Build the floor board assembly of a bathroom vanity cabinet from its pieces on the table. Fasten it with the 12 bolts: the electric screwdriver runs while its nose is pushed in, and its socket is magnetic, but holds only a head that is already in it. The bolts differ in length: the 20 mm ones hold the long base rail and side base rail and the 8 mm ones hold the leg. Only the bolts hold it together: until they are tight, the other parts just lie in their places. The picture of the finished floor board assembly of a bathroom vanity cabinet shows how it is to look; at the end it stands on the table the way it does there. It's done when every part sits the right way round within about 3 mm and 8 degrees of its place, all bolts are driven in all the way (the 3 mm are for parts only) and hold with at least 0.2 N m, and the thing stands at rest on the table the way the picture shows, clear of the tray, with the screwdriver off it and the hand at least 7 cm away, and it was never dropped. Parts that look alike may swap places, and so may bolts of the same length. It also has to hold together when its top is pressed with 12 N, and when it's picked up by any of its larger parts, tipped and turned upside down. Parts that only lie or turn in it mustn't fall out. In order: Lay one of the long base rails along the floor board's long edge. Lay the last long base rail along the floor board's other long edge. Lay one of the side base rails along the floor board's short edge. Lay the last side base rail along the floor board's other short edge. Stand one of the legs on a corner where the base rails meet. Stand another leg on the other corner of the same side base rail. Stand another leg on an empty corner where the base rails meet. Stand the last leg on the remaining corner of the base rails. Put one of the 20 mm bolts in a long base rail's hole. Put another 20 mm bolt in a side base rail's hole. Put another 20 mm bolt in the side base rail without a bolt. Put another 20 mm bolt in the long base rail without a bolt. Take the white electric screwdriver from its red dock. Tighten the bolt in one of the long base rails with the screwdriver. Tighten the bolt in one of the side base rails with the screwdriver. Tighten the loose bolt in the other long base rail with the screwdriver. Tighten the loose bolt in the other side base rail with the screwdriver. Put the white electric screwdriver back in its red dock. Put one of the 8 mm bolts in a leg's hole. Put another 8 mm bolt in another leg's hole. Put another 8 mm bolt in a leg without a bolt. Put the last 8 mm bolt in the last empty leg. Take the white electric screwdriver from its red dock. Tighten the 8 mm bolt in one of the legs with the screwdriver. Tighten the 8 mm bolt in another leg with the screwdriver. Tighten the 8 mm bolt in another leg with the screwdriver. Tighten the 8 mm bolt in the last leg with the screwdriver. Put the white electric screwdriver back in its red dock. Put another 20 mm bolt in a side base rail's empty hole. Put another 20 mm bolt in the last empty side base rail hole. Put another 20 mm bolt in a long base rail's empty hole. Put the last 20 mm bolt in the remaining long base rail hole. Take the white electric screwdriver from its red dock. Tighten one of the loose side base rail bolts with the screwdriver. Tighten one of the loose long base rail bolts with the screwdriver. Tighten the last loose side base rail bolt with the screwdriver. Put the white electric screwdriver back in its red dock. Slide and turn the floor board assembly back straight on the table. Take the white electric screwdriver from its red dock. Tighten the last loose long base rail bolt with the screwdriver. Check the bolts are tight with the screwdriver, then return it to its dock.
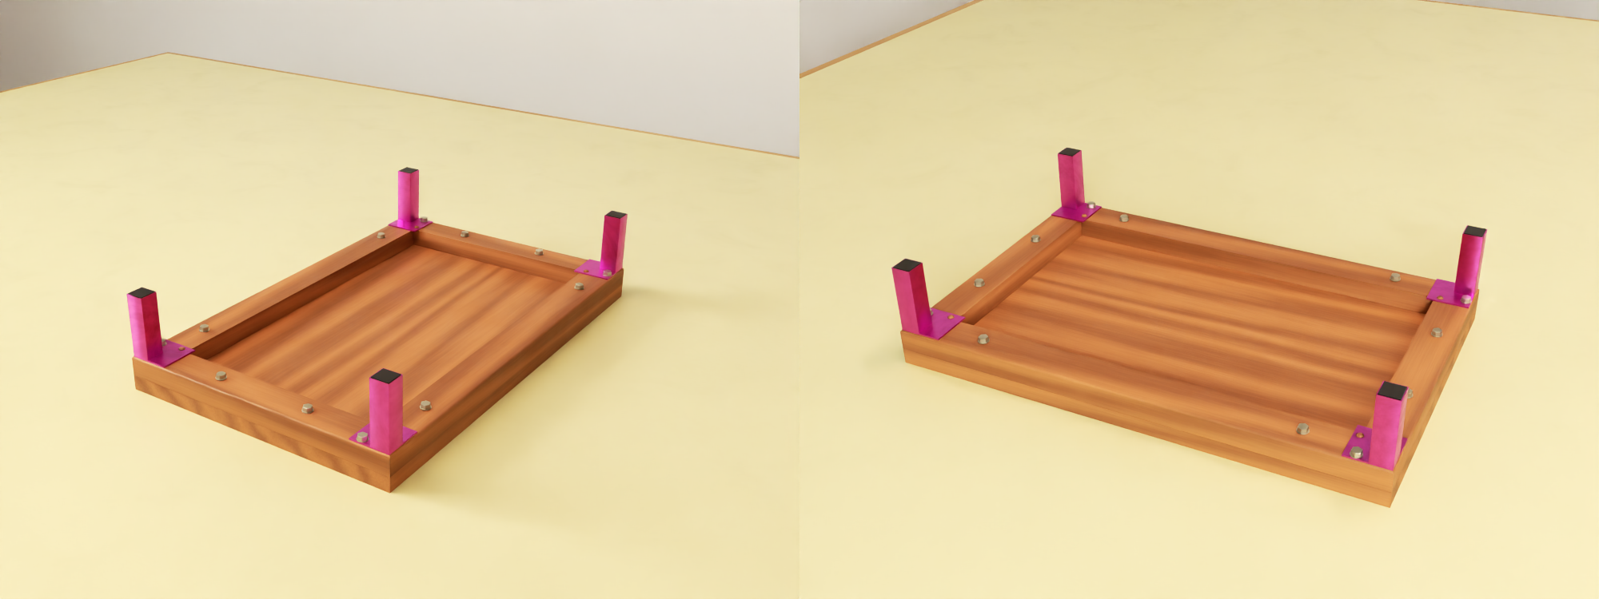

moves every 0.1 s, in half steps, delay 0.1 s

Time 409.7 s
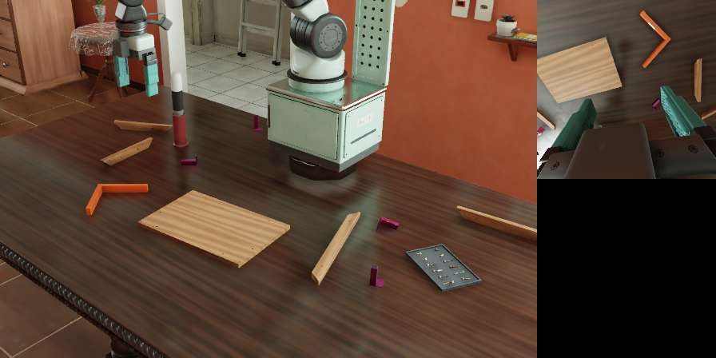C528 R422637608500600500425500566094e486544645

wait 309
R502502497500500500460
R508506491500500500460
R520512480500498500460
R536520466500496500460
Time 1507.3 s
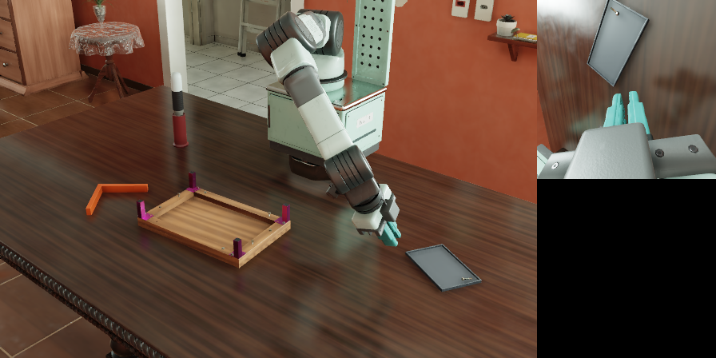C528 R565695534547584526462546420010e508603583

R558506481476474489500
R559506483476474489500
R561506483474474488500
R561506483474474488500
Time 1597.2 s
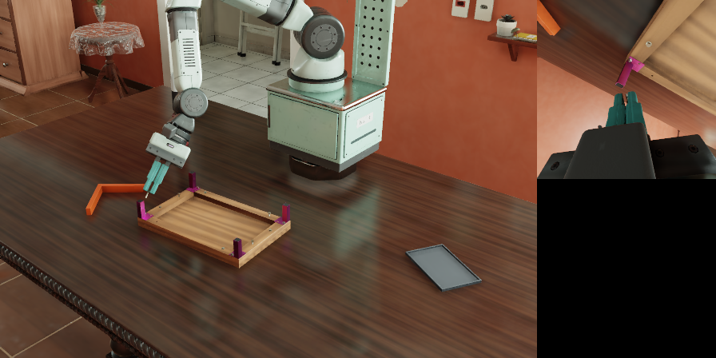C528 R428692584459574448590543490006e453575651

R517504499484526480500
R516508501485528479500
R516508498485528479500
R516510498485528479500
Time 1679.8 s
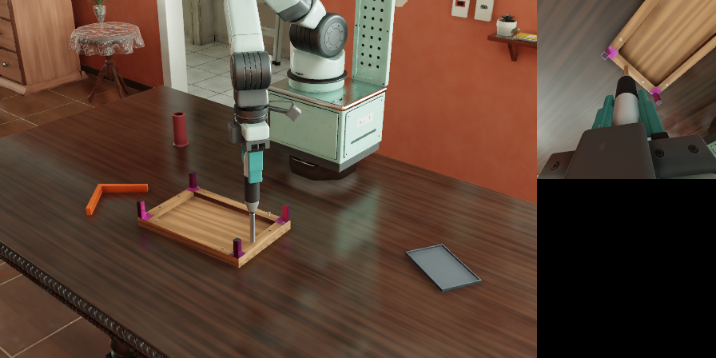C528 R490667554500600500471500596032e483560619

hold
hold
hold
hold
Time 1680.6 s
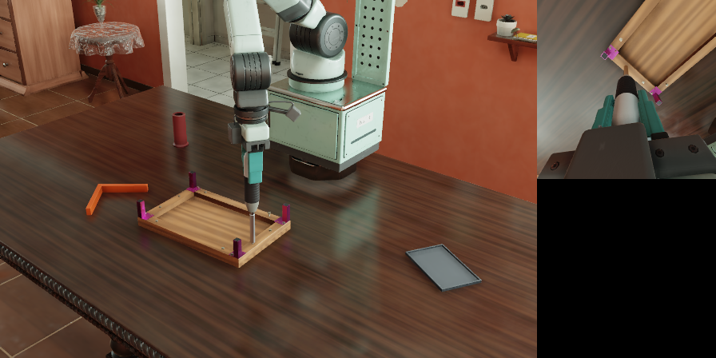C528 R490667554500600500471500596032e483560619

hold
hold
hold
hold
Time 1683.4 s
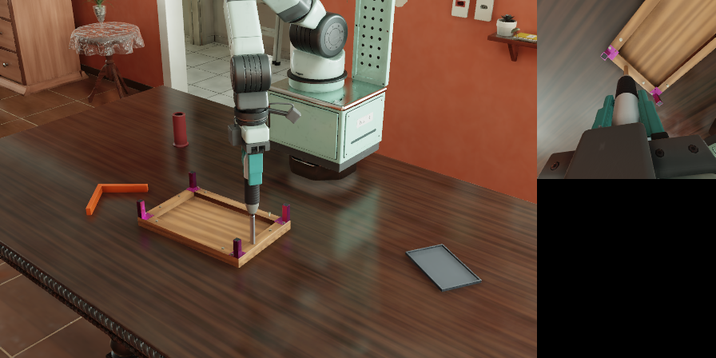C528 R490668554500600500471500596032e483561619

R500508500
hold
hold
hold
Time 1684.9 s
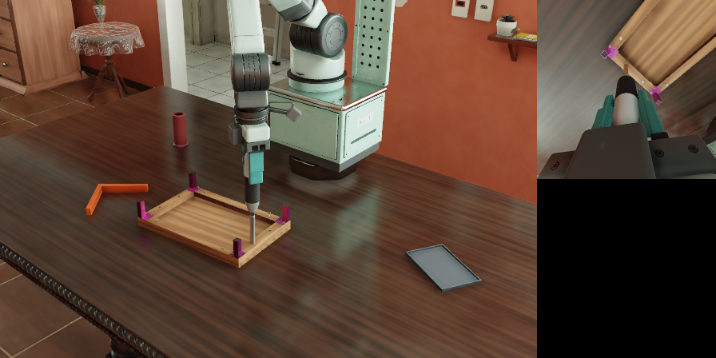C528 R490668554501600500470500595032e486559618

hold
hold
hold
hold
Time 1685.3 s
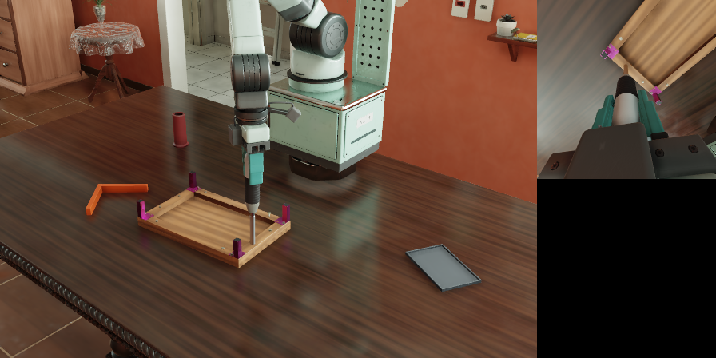C528 R490668554501600500470500595032e486559618

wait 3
R501504503
R502500511
R504496524
R508490543
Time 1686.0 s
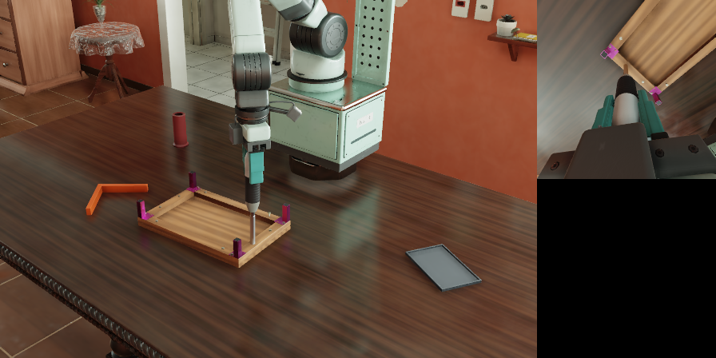C528 R491667555500600498470502595032e486558618

R513482561
R515474572
R515470579
R515470584
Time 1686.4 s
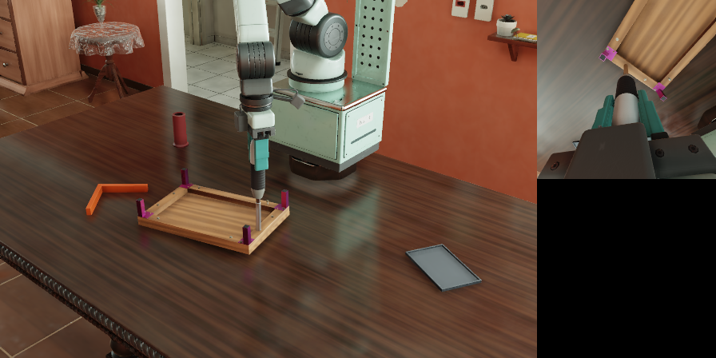C528 R494664567502600499470502595032e488552626

R513476575
R511488560
R510498543
R507508526
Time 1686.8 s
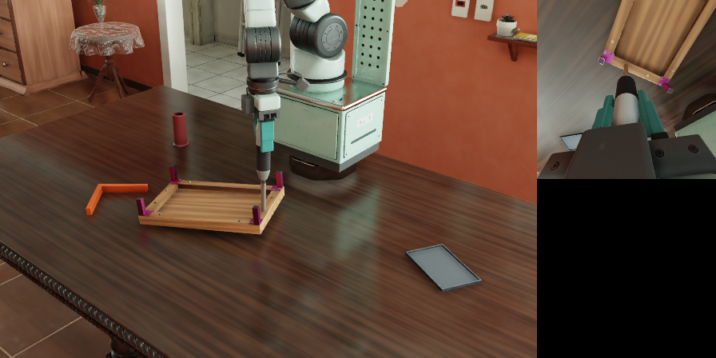C528 R497661581501600499470501595032e493543636

R503512514
R498512506
R498506503
R497502501
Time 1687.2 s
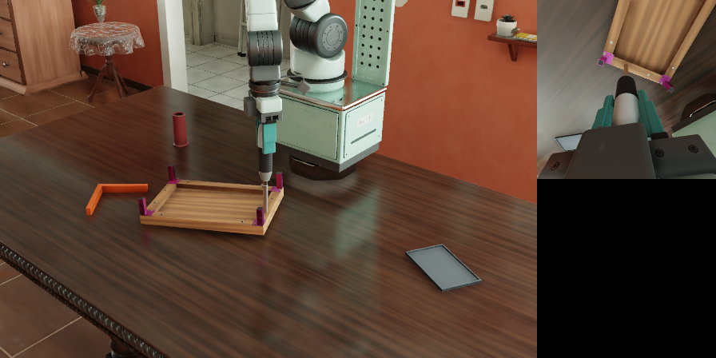C528 R497664584502600499470501595032e494543636

hold
hold
hold
hold
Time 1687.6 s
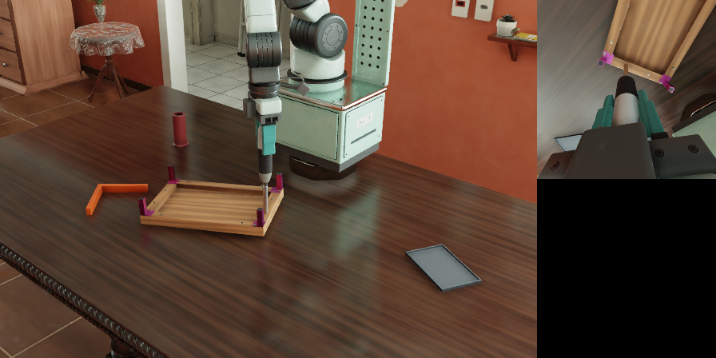C528 R497665584502600500470501595032e493543636

hold
hold
hold
hold
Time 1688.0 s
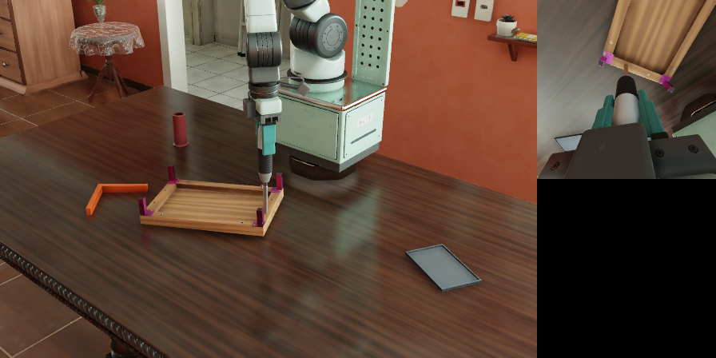C528 R497665583502600500470501595032e493543636

hold
hold
hold
hold
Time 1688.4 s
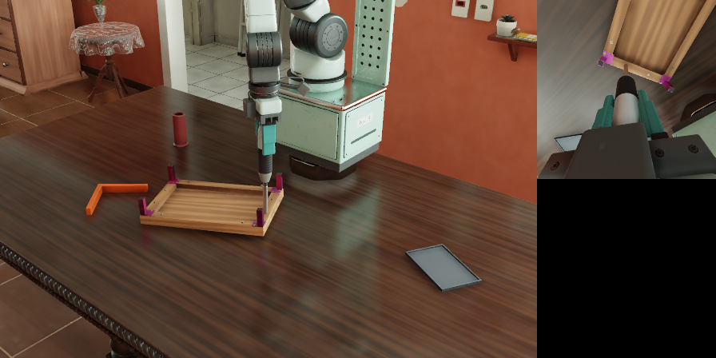C528 R497665583502600500470501595032e493543636

hold
hold
hold
hold
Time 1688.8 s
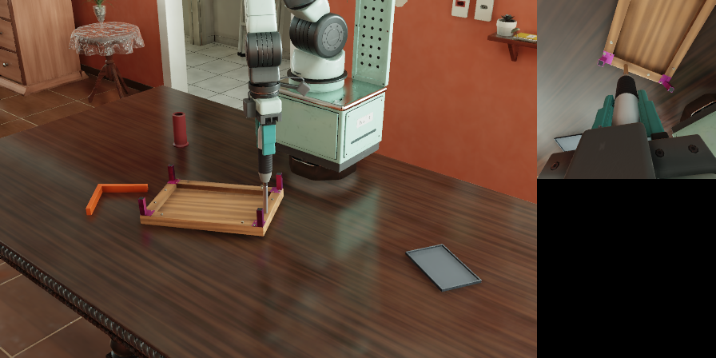C528 R497665583502600500470501595032e493543636

hold
hold
hold
hold
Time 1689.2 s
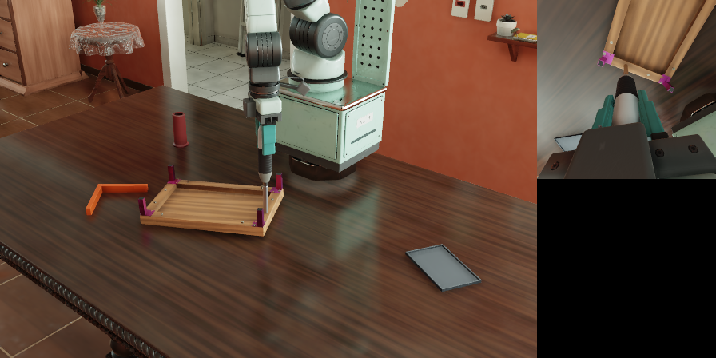C528 R497665583502600500470501595032e493543636

hold
hold
hold
hold
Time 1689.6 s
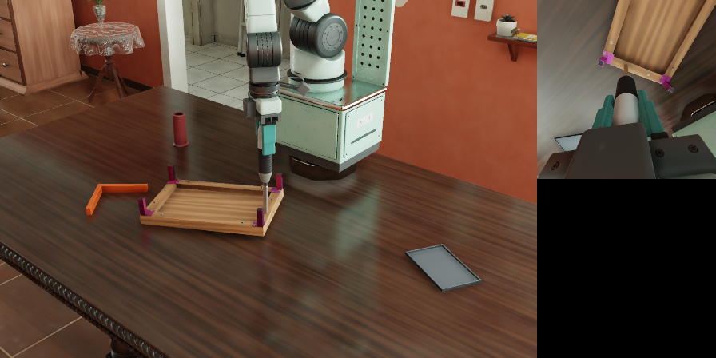C528 R497665583502600500470501595032e493543636

hold
hold
hold
hold
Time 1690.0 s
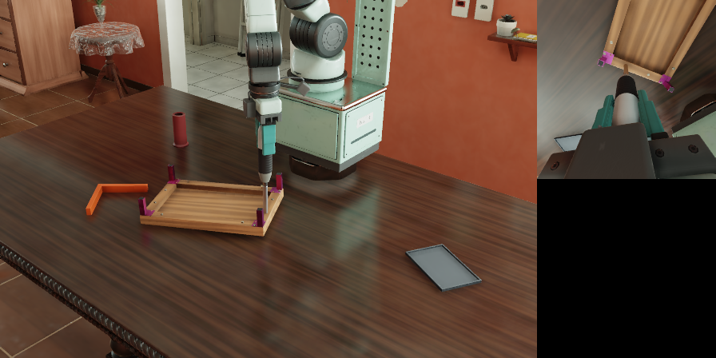C528 R497665583502600500470501595032e493543636

hold
hold
hold
hold
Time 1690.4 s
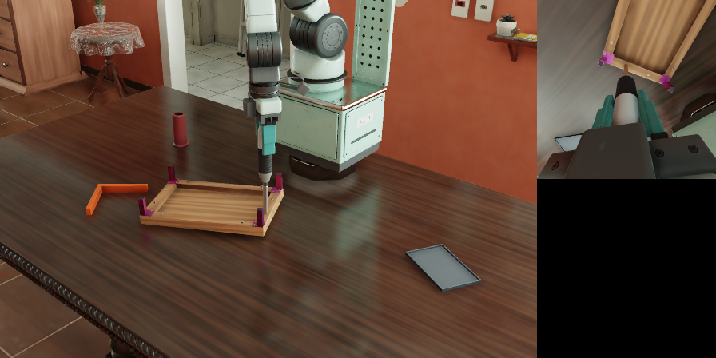C528 R497665583502600500470501595032e493543636

hold
hold
hold
hold
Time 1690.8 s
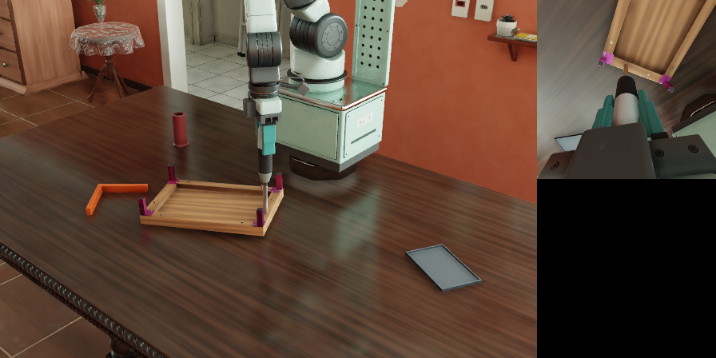C528 R497665584502600500470501595032e493543636

hold
hold
hold
hold
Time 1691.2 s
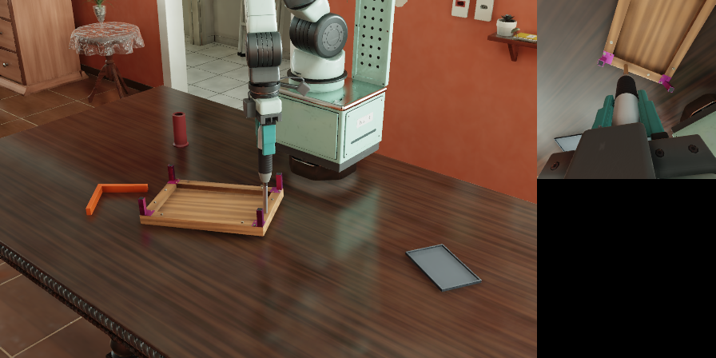C528 R497665584502600500470501595032e493543636

hold
hold
hold
hold
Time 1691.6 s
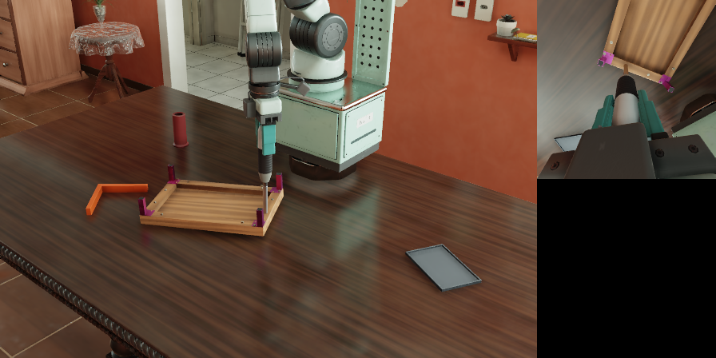C528 R497665584502600500470501595032e493543636

hold
hold
hold
hold
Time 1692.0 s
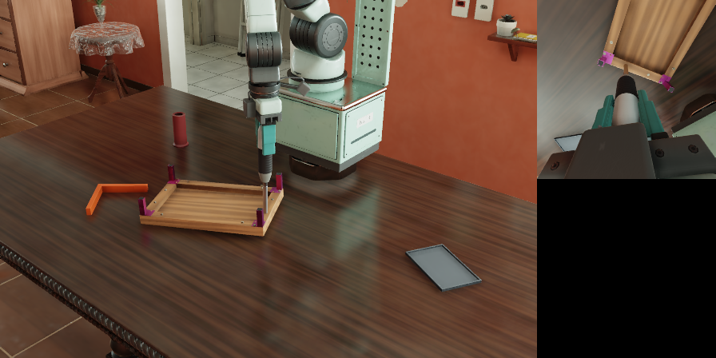C528 R497665584502600500470501595032e493543636

hold
hold
hold
hold
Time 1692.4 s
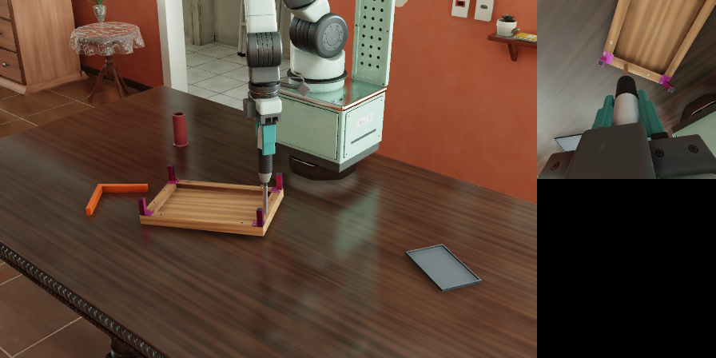C528 R497665584502600500470501595032e493543636

hold
hold
hold
hold
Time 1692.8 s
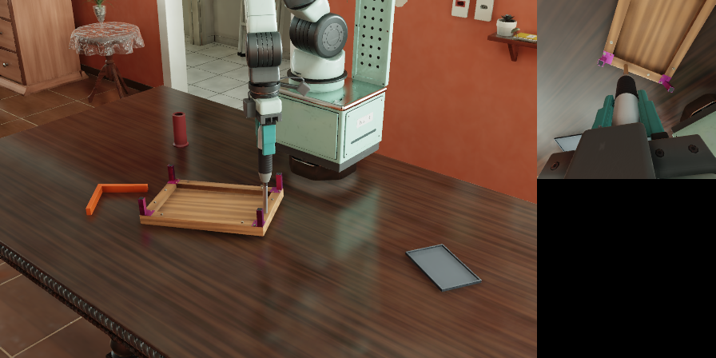C528 R497665584502600500470501595032e493543636

hold
hold
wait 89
R498496506
R497496515503500502500
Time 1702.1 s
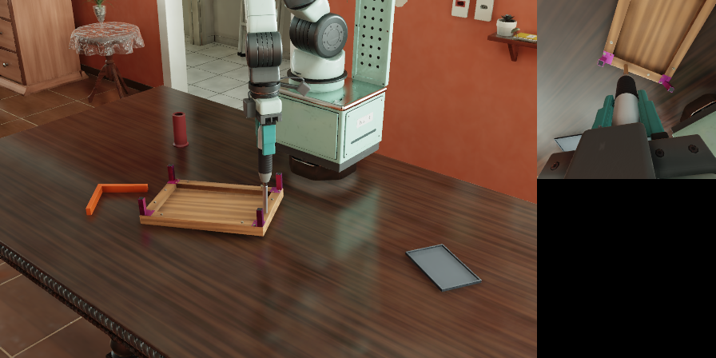C528 R497665584502600500470501595032e493543636

R494496534506498502500
R488494552508498503500e501488527
R485492571508498503500
R484488580
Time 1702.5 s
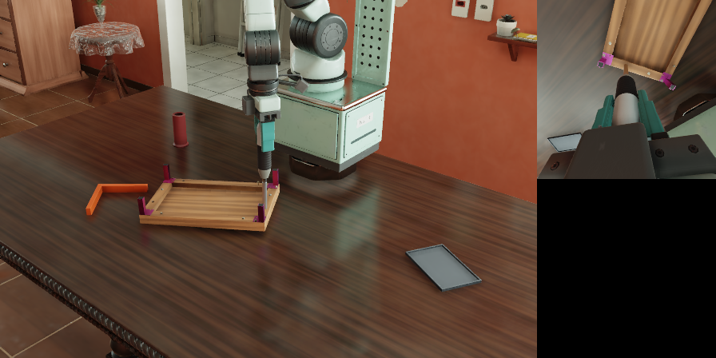C528 R496664590502600502469499595032e493542639

R487482582
R486478579500502500500
R492482564497502501500
R493492551496504502500
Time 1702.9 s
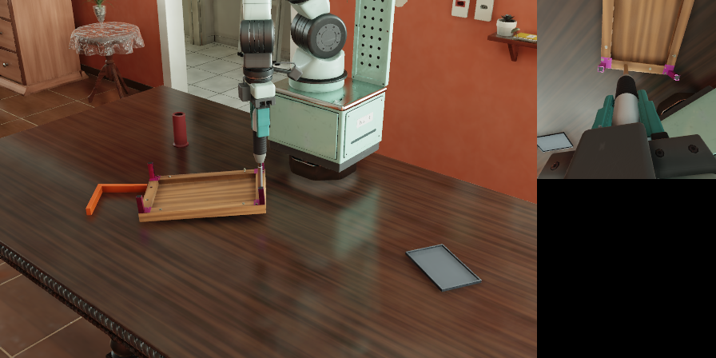C528 R494662606503600503468498595032e498536650

R494504534498502503500
R494512520
R496512507
R496508502
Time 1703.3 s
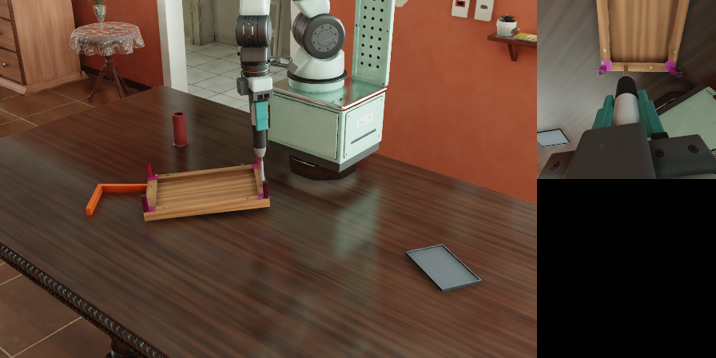C528 R493663614505600499470502595032e499535656

hold
hold
hold
R496496499
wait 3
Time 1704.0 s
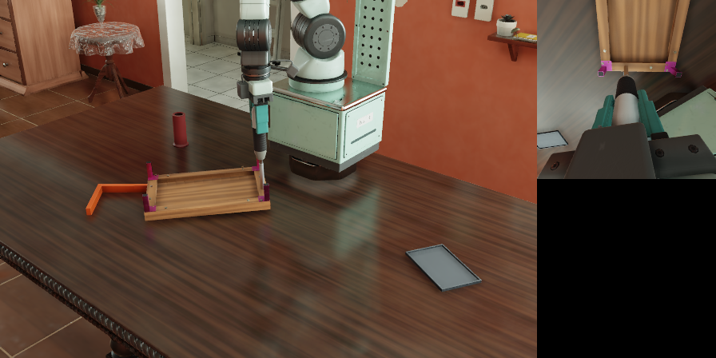C528 R493665614504600500469502595032e498536654

hold
hold
hold
hold
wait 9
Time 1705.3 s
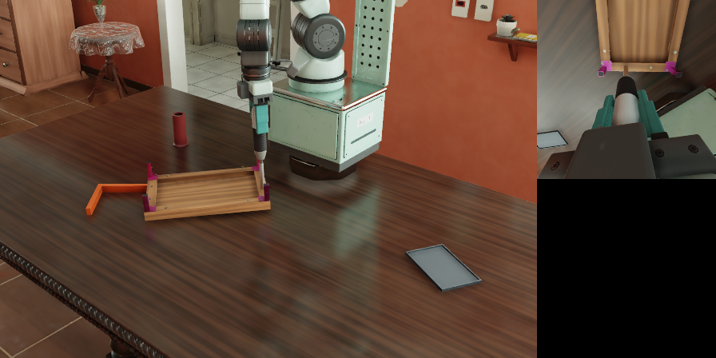C528 R493665614504600500469502595032e498536654

hold
hold
hold
hold
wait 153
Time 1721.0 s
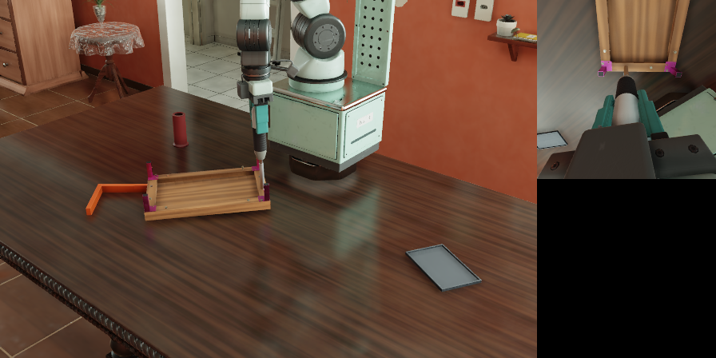C528 R493665614504600500469501595032e498536654

hold
hold
hold
hold
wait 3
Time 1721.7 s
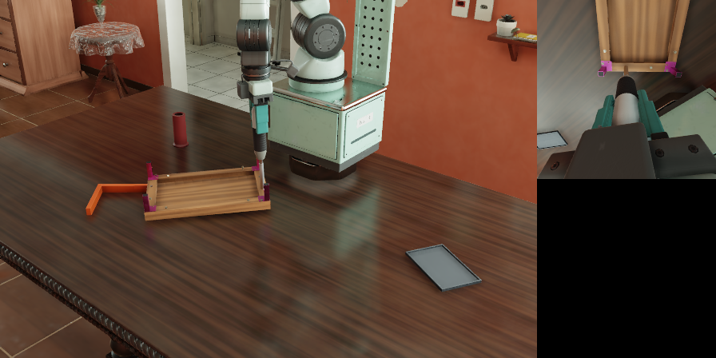C528 R493665614504600500469501595032e498536654

hold
hold
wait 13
R498496496
R500498493
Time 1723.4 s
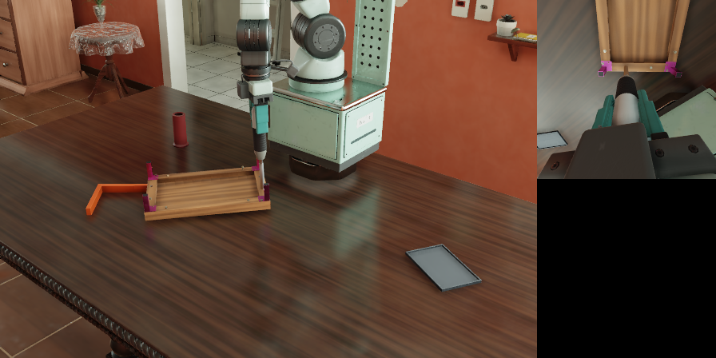C528 R493665614504600500469501595032e498536654

R502500489
R504500486498500506500
R507502486
R512504486
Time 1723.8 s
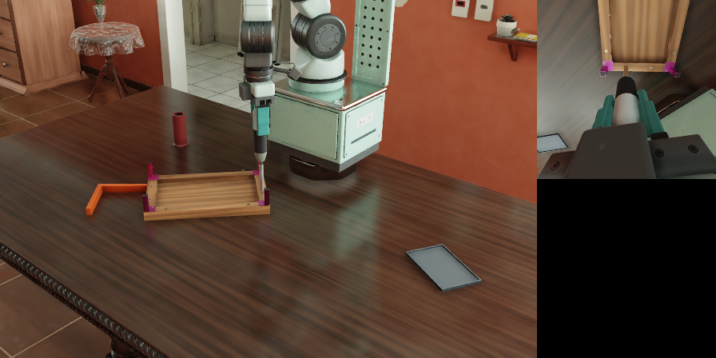C528 R494665612501600500470500595032e499536652

R513506484
R510504480
R511504479499500502500
R513502477
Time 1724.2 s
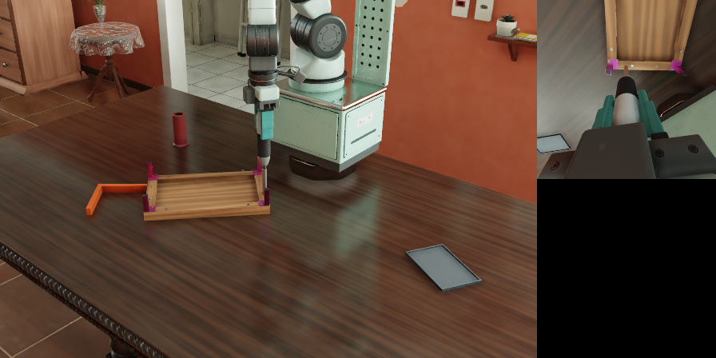C528 R496666608501600500470500595032e499536648

R515500474
R514498471
R514498468
R514498468
